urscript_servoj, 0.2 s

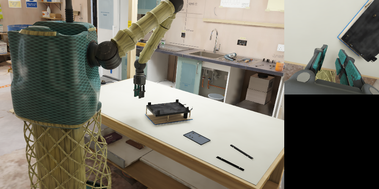R joints 138 35 6 138 83 30 -72, 470 -299 165, 0 -1 -100, -51 -86 1, 36. Torso joints 736. Base. Camera -1231 -755 800, 91 23 -34, 26 -96 4
servoj([2.4046, 0.6125, 0.1002, 2.4083, 1.4567, 0.5305, -1.2578])
rq_move(173)
set_torso([0.736])
set_base([0.000, 0.000, 0.0000])

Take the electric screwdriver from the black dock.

servoj([2.3611, 0.5408, 0.2064, 2.3888, 1.5003, 0.5366, -1.2875])
rq_move(166)
set_torso([0.738])
set_base([0.000, 0.000, 0.0005])
